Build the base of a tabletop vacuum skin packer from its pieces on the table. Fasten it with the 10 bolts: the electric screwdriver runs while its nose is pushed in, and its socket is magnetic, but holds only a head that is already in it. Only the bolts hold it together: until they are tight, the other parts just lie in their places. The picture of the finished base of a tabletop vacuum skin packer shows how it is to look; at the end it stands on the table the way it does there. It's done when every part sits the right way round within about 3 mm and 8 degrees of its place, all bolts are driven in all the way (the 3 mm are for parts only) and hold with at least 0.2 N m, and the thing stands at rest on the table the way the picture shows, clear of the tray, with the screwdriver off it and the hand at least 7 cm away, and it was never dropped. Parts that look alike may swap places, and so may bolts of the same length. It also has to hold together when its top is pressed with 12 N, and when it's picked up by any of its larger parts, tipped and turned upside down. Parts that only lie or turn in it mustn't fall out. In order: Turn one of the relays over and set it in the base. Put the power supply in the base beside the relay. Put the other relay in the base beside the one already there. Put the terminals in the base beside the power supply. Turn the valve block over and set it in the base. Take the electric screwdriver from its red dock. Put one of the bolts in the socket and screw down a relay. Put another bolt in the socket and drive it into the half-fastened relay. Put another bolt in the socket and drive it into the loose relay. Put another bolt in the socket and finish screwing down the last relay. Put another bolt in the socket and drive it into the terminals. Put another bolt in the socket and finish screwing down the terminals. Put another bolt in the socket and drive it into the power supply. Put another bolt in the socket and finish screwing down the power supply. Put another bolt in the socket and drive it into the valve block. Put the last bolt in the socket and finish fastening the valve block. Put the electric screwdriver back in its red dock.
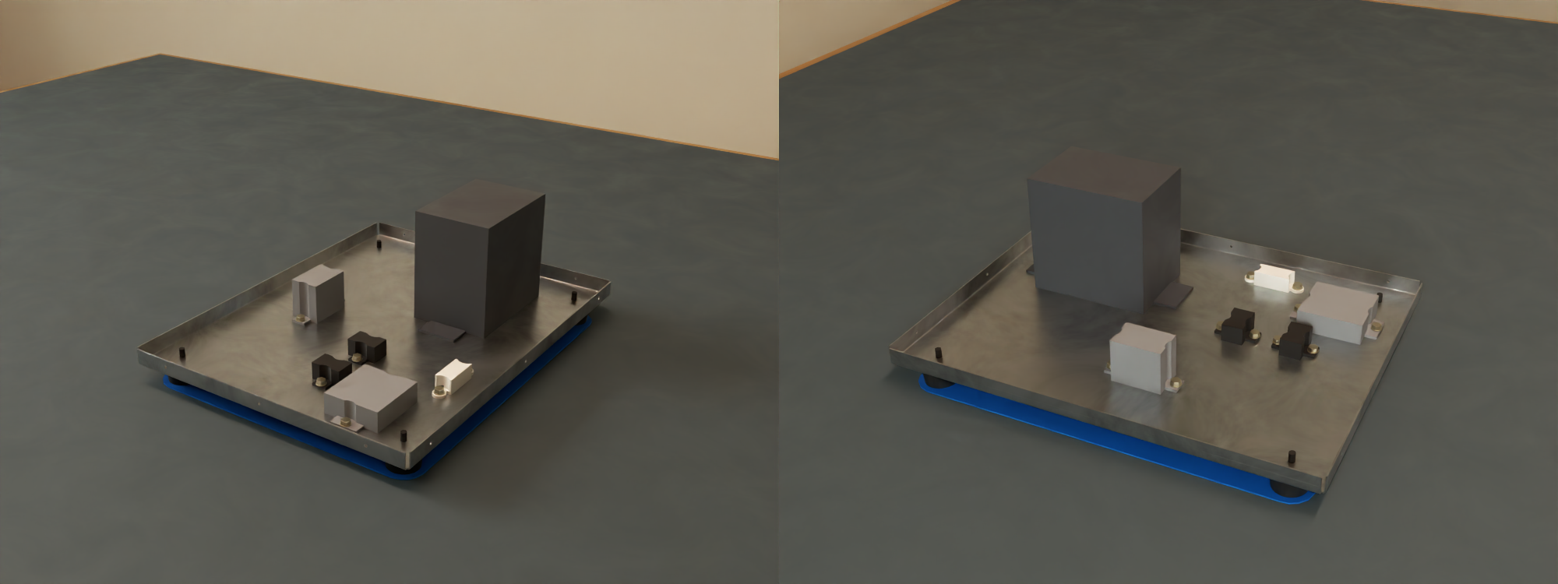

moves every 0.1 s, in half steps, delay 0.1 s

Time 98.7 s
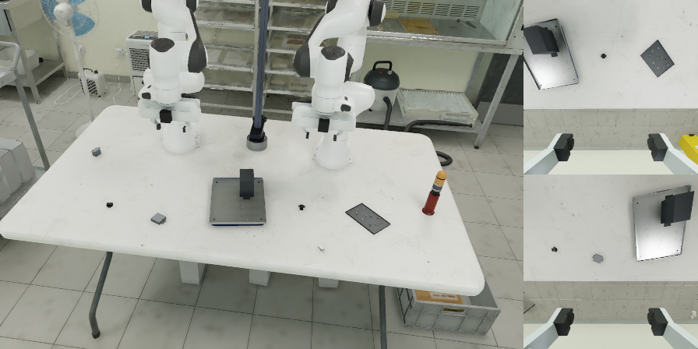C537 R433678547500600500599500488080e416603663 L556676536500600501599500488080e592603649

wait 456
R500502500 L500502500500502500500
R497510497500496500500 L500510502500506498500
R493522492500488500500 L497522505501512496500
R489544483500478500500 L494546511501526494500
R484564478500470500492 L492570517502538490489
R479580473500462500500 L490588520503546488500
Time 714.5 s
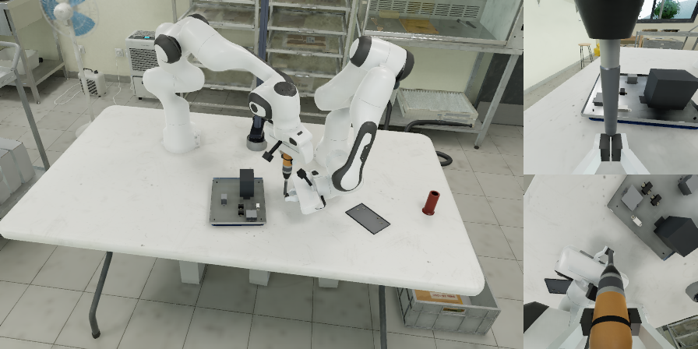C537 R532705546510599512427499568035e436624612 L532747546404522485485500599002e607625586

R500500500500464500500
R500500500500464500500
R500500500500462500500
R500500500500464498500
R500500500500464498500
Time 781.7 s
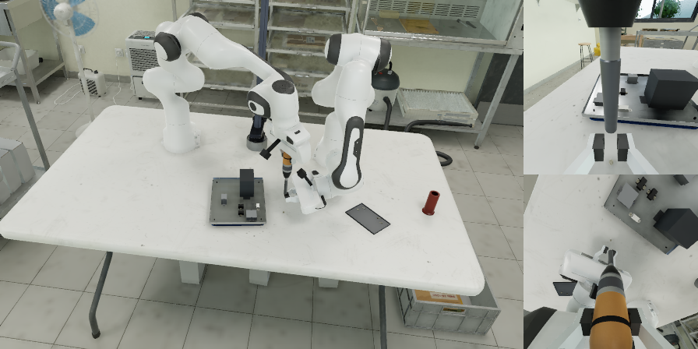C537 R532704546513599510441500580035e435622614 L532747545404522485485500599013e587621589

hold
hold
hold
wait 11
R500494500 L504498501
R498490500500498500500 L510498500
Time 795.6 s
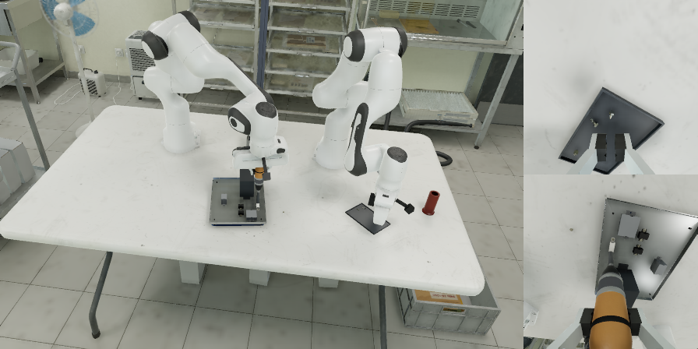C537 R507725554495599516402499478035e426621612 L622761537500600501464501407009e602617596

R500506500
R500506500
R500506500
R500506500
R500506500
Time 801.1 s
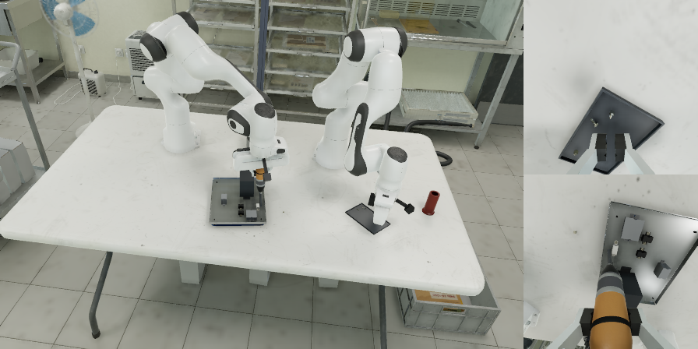C537 R508726553498599514403501478035e424622611 L622761537500600501464501407009e602617596

hold
hold
hold
hold
hold
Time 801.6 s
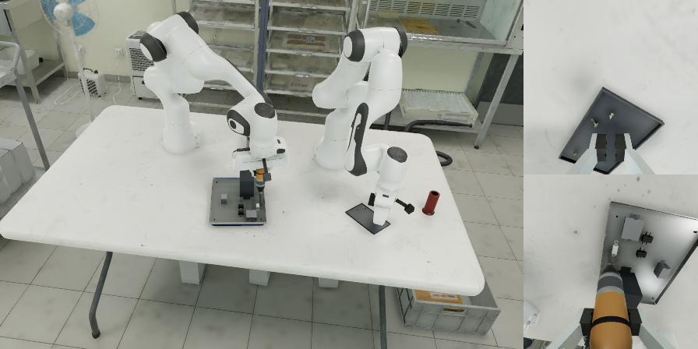C537 R508726553498599514403501478035e424622611 L622761537500600501464501407009e602617596

hold
hold
hold
hold
hold
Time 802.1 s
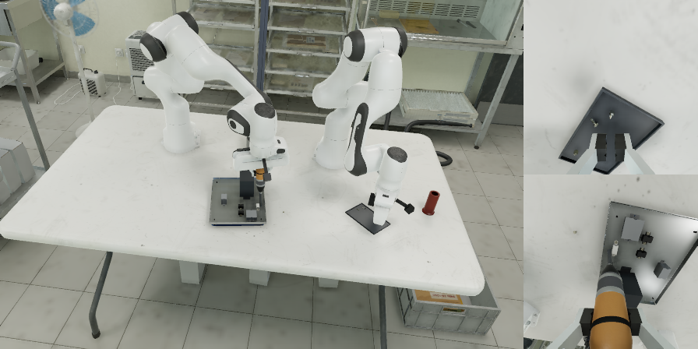C537 R508726553498599514403501478035e424622611 L622761537500600501464501407009e602617596

hold
hold
hold
hold
hold
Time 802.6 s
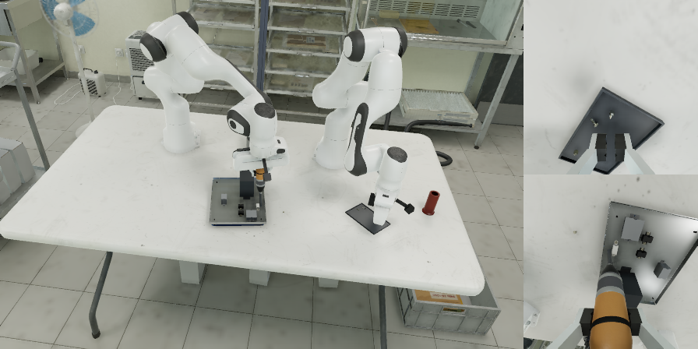C537 R508726553498599514403501478035e424622611 L622761537500600501464501407009e602617596

hold
hold
hold
hold
hold
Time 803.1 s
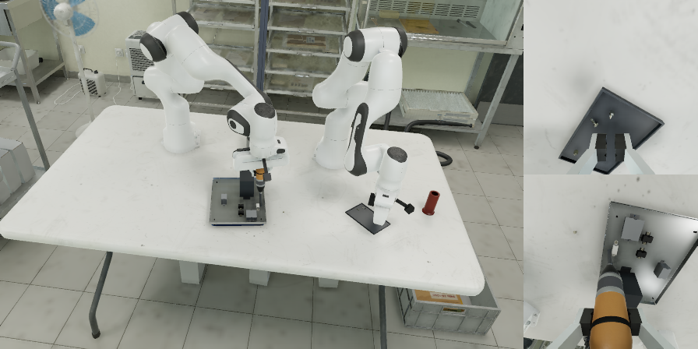C537 R508726553498599514403501478035e424622611 L622761537500600501464501407009e602617596

hold
hold
hold
hold
hold
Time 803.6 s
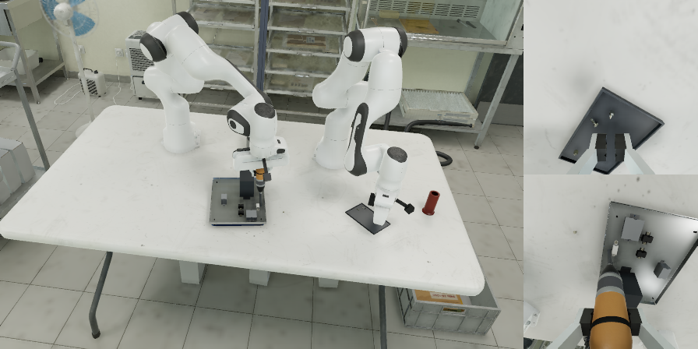C537 R508726553498599514403501478035e424622611 L622761537500600501464501407009e602617596

hold
hold
hold
hold
hold
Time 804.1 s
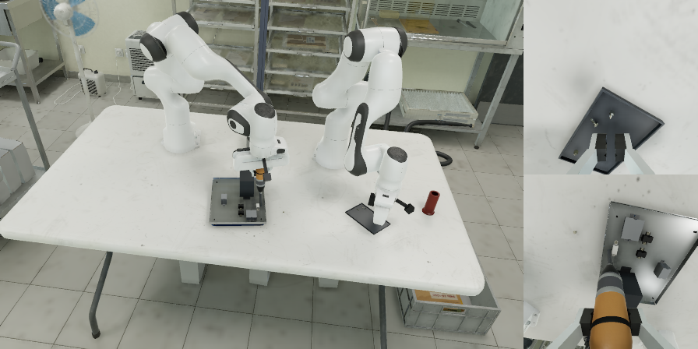C537 R508726553498599514403501478035e424622611 L622761537500600501464501407009e602617596

hold
hold
hold
hold
hold
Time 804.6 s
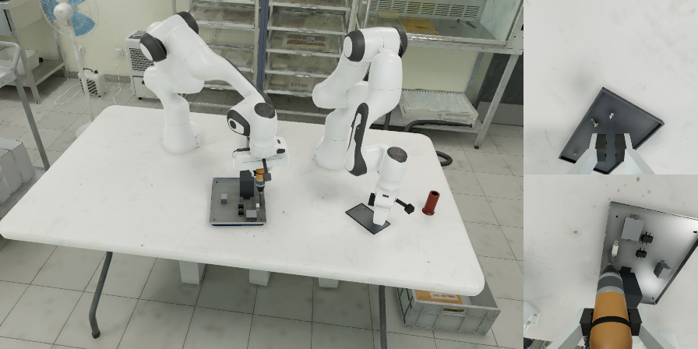C537 R508726553498599514403501478035e424622611 L622761537500600501464501407009e602617596

hold
hold
hold
hold
hold
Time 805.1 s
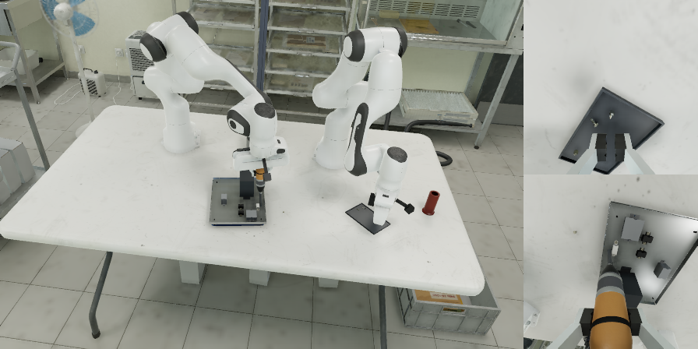C537 R508726553498599514403501478035e424622611 L622761537500600501464501407009e602617596

hold
hold
hold
hold
hold
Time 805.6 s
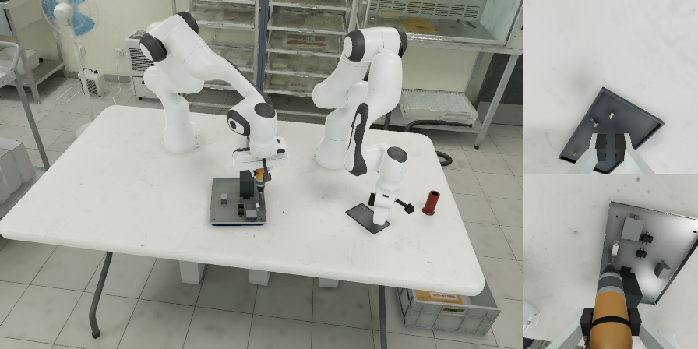C537 R508726553498599514403501478035e424622611 L622761537500600501464501407009e602617596

hold
hold
hold
hold
hold
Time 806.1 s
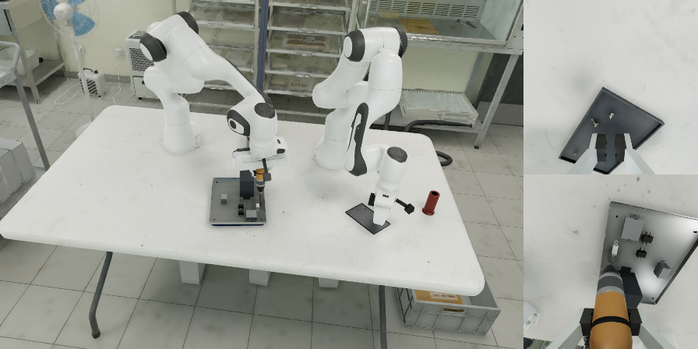C537 R508726553498599514403501478035e424622611 L622761537500600501464501407009e602617596

hold
hold
hold
hold
hold
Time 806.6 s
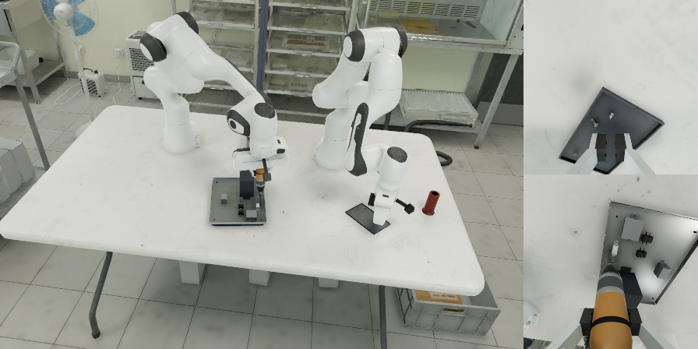C537 R508726553498599514403501478035e424622611 L622761537500600501464501407009e602617596

hold
hold
hold
hold
hold
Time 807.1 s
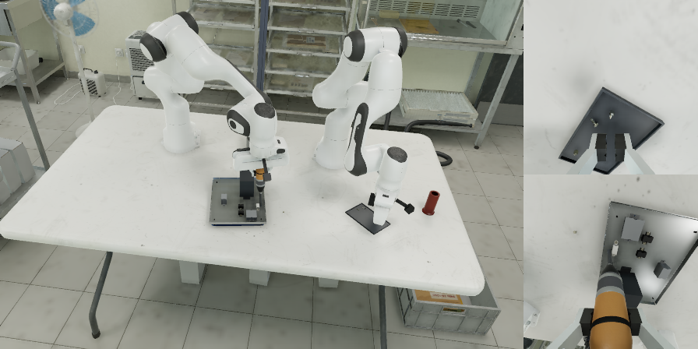C537 R508726553498599514403501478035e424622611 L622761537500600501464501407009e602617596

hold
hold
hold
hold
hold
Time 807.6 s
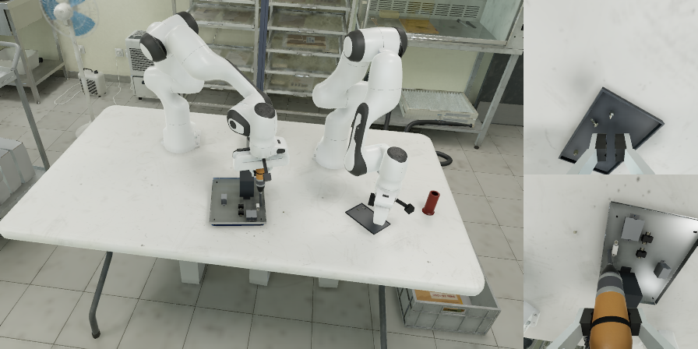C537 R508726553498599514403501478035e424622611 L622761537500600501464501407009e602617596

hold
hold
hold
hold
hold
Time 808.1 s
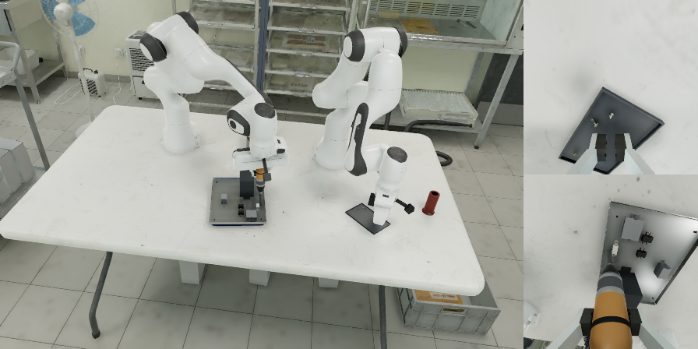C537 R508726553498599514403501478035e424622611 L622761537500600501464501407009e602617596

hold
hold
hold
hold
hold
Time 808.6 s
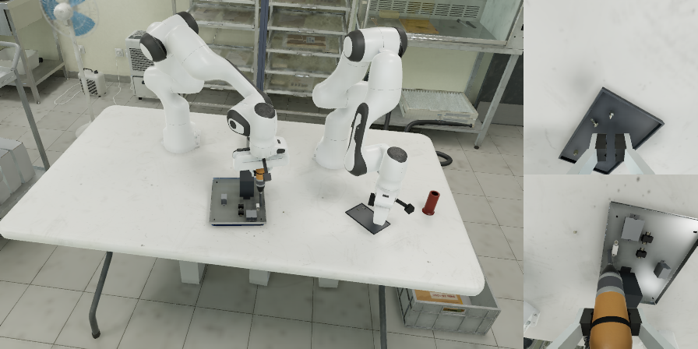C537 R508726553498599514403501478035e424622611 L622761537500600501464501407009e602617596

hold
hold
hold
hold
hold
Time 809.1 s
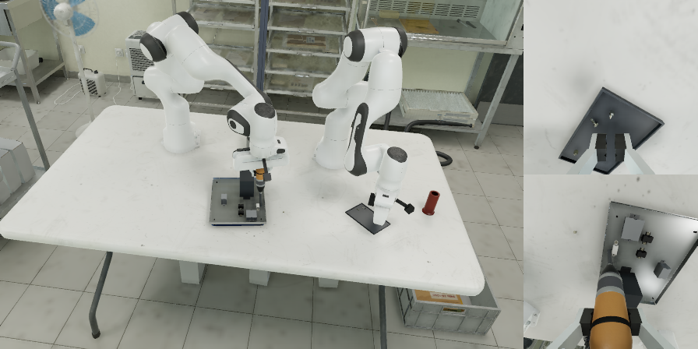C537 R508726553498599514403501478035e424622611 L622761537500600501464501407009e602617596

hold
hold
hold
hold
hold
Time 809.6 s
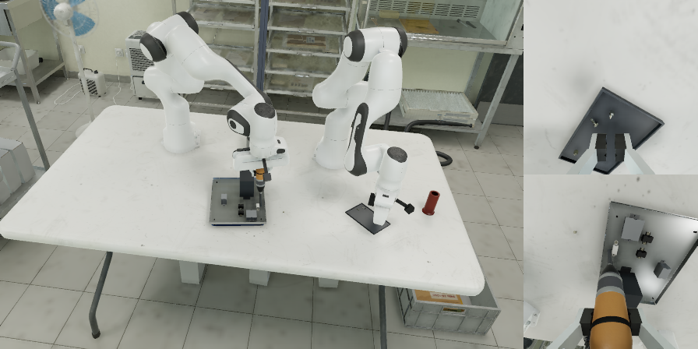C537 R508726553498599514403501478035e424622611 L622761537500600501464501407009e602617596

hold
hold
hold
hold
hold
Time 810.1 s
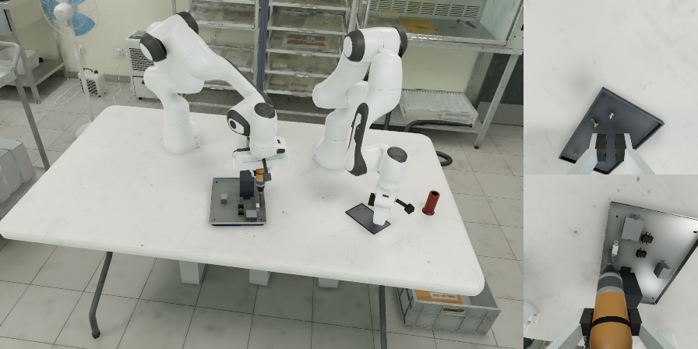C537 R508726553498599514403501478035e424622611 L622761537500600501464501407009e602617596

hold
hold
hold
hold
hold
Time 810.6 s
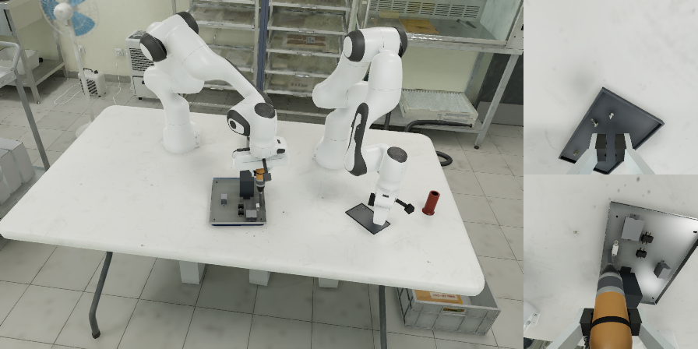C537 R508726553498599514403501478035e424622611 L622761537500600501464501407009e602617596

hold
hold
hold
hold
hold
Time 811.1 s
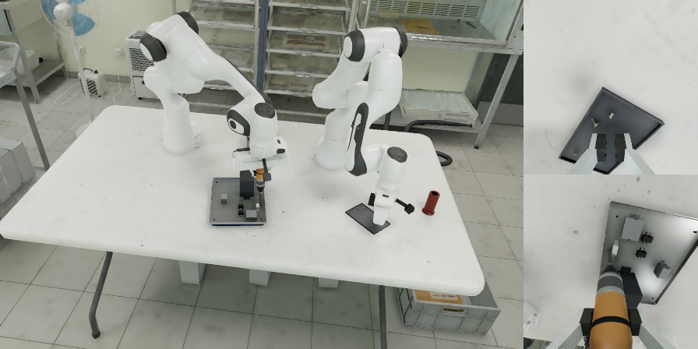C537 R508726553498599514403501478035e424622611 L622761537500600501464501407009e602617596

hold
hold
hold
hold
hold
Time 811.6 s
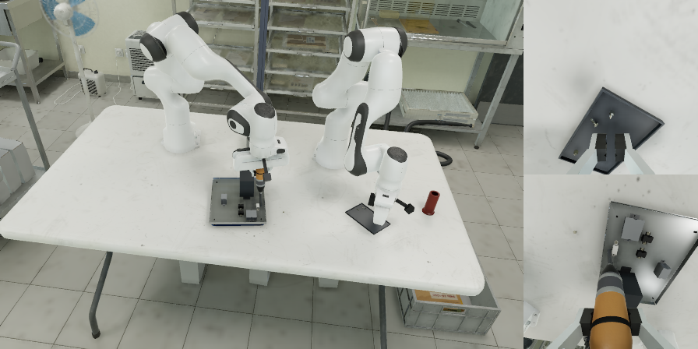C537 R508726553498599514403501478035e424622611 L622761537500600501464501407009e602617596

hold
hold
hold
hold
hold
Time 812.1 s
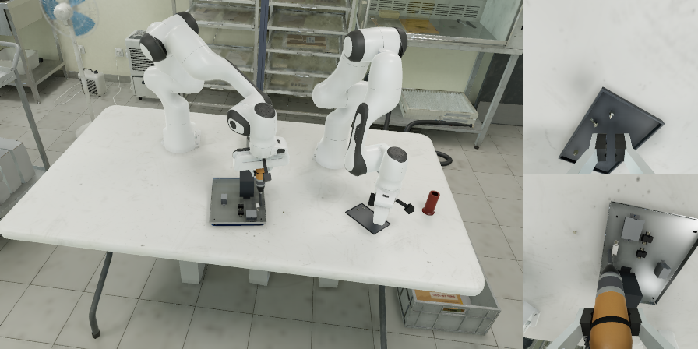C537 R508726553498599514403501478035e424622611 L622761537500600501464501407009e602617596

hold
hold
hold
hold
hold
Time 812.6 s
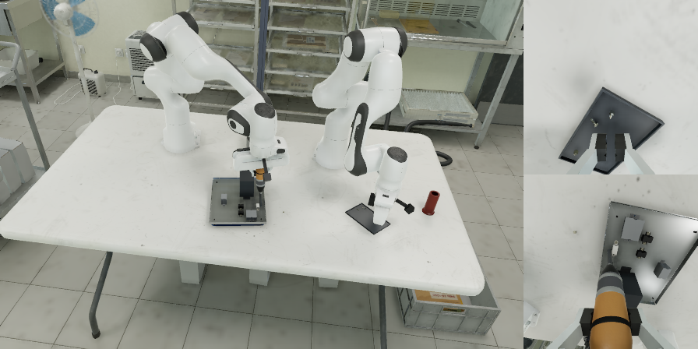C537 R508726553498599514403501478035e424622611 L622761537500600501464501407009e602617596

hold
hold
R495508503
R497504503
R500500502
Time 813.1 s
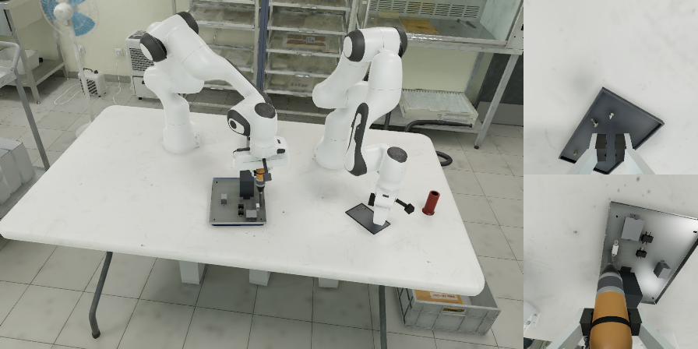C537 R508726553498599514402501478035e424622611 L622761537500600501464501407009e602617596

R500496502
R500490502
R500478500
R500466498
R500470500
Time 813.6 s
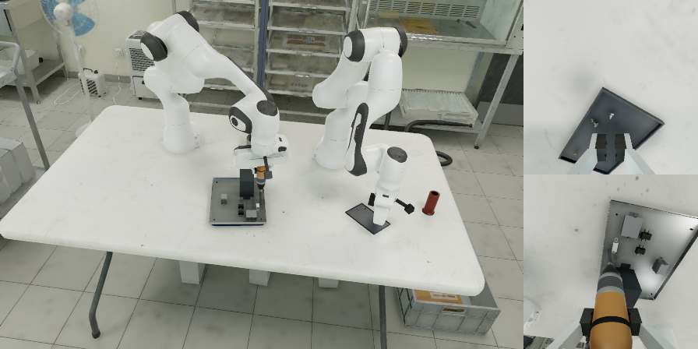C537 R509722554496599515402499478035e425621612 L622761537500600501464501407009e602617596

R502480500
R500490500
hold
hold
hold
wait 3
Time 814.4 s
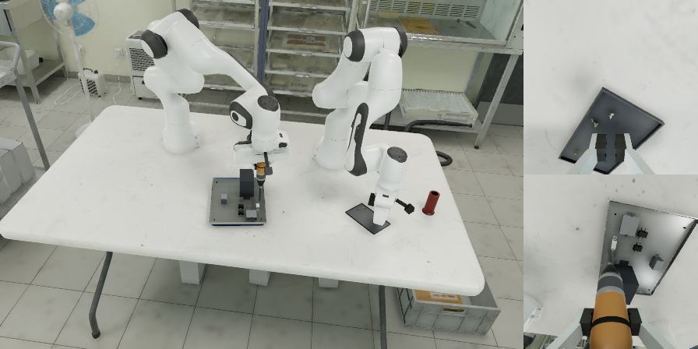C537 R509719554496599515402499478035e425620613 L622761537500600501464501407009e602617596

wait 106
R500494500 L495500497
R496488499 L483500492
R481480494500504500500 L462500486
R461476490498510502500 L441500477500498500500
R434476484498516502500 L420500471
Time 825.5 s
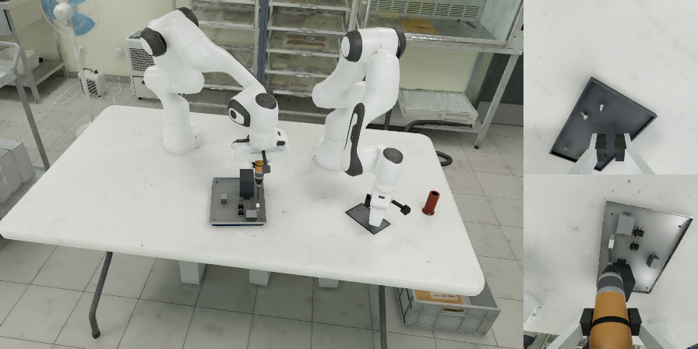C537 R504716553496599515402499482035e423617617 L615761534500600501464501407009e599617595

R412476479498522502500 L411500469
R397478474495526503500 L401498475500498500500
R393480473495524503500 L397496484e451500500
R391482473495524503500 L397496494
R391482473495526503500 L401498503500498500500
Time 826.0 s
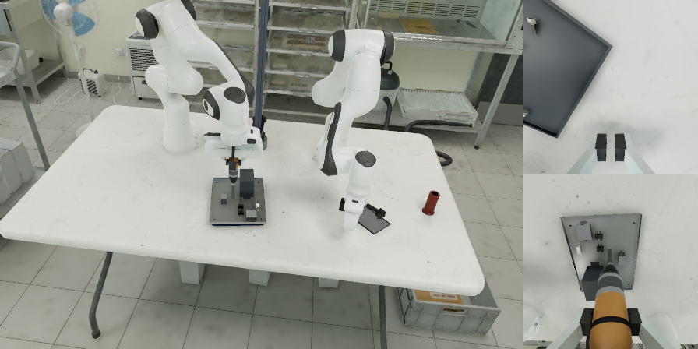C537 R481711547497599512400497501035e419611628 L591761528500600501466501406009e590618593

R393482473495526503500 L402498510
R394482471495524503500 L399500515
R400482472495522503500 L398500519498500500500
R414482480497520503500 L399500523500498500500
R441488487498516502500 L402498528500498502500
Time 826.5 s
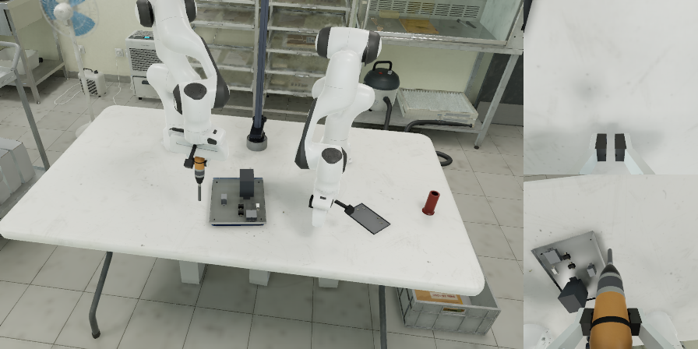C537 R451707539498600509403495525035e418606639 L561760533501600501468501405009e577617596

R467494491 L405498533
R487496495500502502500 L408498540500498500500
L411496544
L421498542
L435500535e472500518
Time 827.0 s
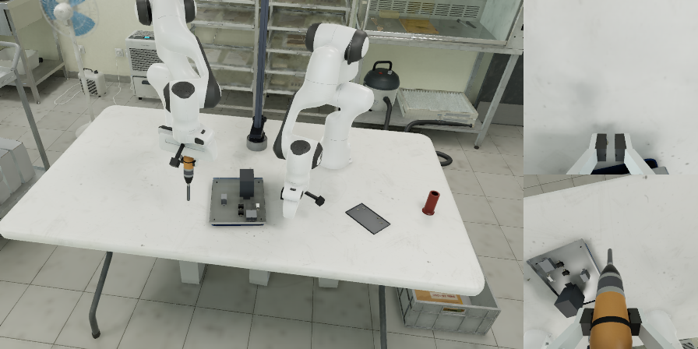C537 R446706538497600508404495529035e417606639 L537760543501600501470501405009e568617601

L458502526500500502500
L476500515
L492500507
L498498502500500500500
hold
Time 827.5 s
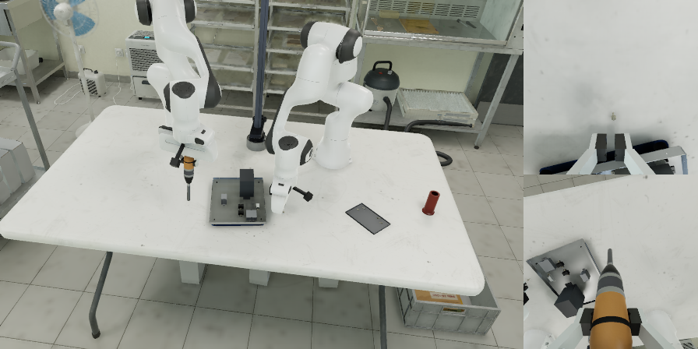C537 R446706538497600508404495529035e417606639 L531760547500600500470500405009e565617603

R500498500
hold
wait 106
L498500500500496500500
L498502500500490500500
L500502500500476500500
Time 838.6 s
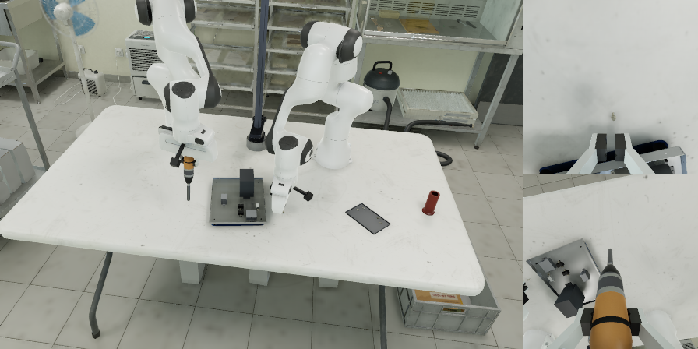C537 R446706538497600508404495529035e417606639 L531760547500600500472500404009e565617603

L502502500500454500500
L502502500500436500500
L502504498500424500500
L503502497500418500500
L503502497500414500500
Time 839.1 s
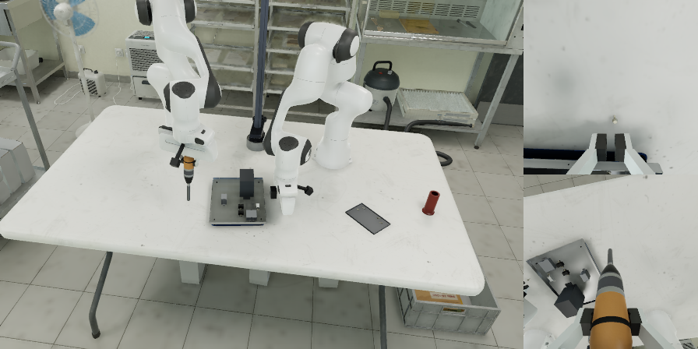C537 R446706538497600508404495529035e417606639 L531761547500600500526500403009e562618604

L502502498500414500500
L504504499500416500500
L502504498500416500500e475506513
L502504498500414498500
L500502498500416498500
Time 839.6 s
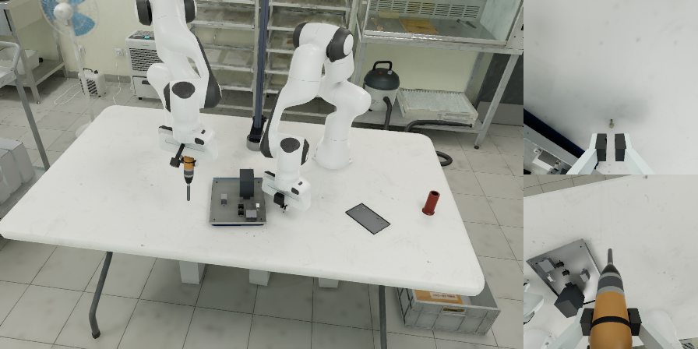C537 R446706538497600508404495529035e417606639 L532761546500600501589501454009e556619607

L503502497500416500500
L504502499500416500500
L504504499500414500500
L502502498500414500500
L502502498500416500500
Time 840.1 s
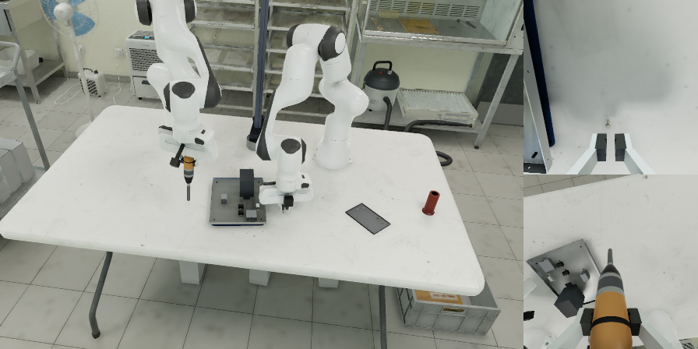C537 R446706538497600508404495529035e417606639 L533762546500600500594500534009e551620610

L502502498500416500500
L502504498500416498500
L502502498500422500500e476510517
L502502498500432500500
L502502498500448500500
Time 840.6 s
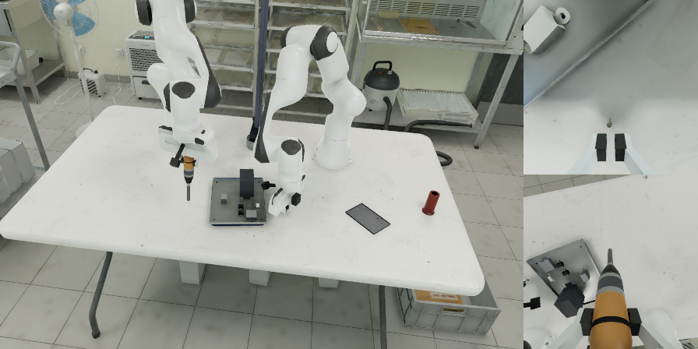C537 R446706538497600508404495529035e417606639 L534763545500600500543500590009e546623614

L500500500500468500500
L500500500500486500500
L502500500500496500500
hold
L500500500
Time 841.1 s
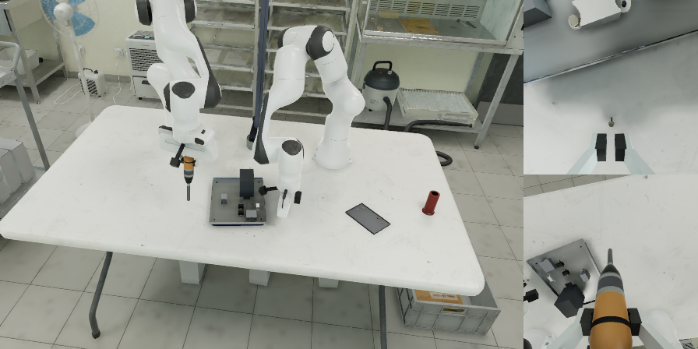C537 R446706538497600508404495529035e417606639 L534763545500600500522500597009e545623615

hold
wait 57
L500500500500500500503
L502500498500500500503
L504500499500500500492
L509504498
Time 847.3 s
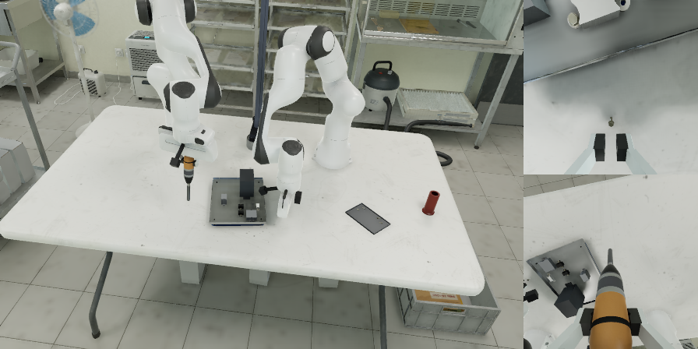C537 R446706538497600508404495529035e417606639 L534763545500600500523500597012e545623614

L513506497
L513510497
L506514499
L500514500
L496510501
